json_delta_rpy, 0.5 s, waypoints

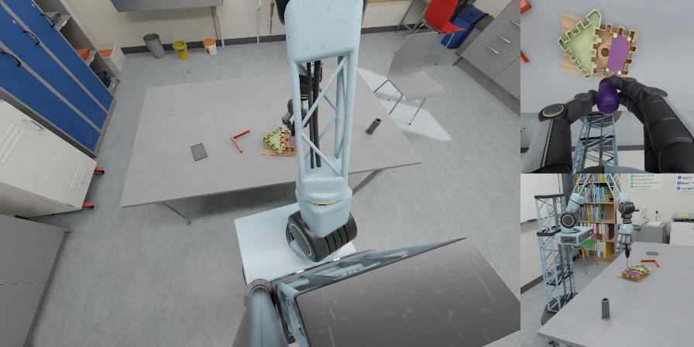R 572 -157 213, 0 -1 -100, -17 -99 1, 27, tips 0 -26 175, 30 10 177, 0 24 177, -30 95 176. Base. Camera 3 186 876, 47 -13 -88, -26 -96 0

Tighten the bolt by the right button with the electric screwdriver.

{"arm": {"position": {"x": 0.1, "y": 0.4, "z": -1.6}, "grip": 0.08, "thumb": {"thumb_x": 0.0, "thumb_y": 23.8, "thumb_z": -9.8}, "index": {"index_x": 0.0, "index_y": -13.9, "index_z": -6.7}, "middle": {"middle_x": 0.0, "middle_y": -21.7, "middle_z": -8.5}, "ring": {"ring_x": 0.0, "ring_y": -0.3, "ring_z": 0.1}}}
